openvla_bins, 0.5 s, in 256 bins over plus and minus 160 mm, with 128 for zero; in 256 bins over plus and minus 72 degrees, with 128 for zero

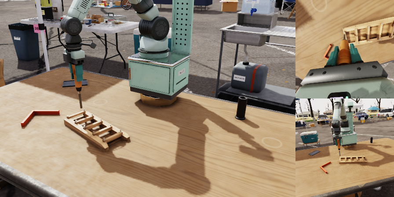R -314 -95 1242, 1 92 39, 69 28 -67, 34. Camera 616, 0 -92 -40

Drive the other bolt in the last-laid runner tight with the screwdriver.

135 128 136 128 128 128 0
